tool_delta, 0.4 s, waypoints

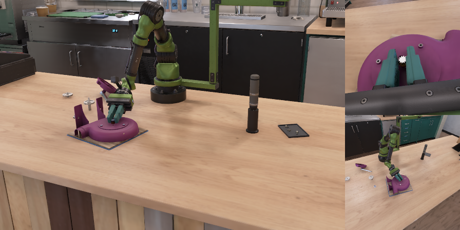R -238 553 1432, -20 35 -92, -98 1 21, 17. Camera 614, -1 36 93, 100 2 0

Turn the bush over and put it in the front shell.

R500500500500500500515
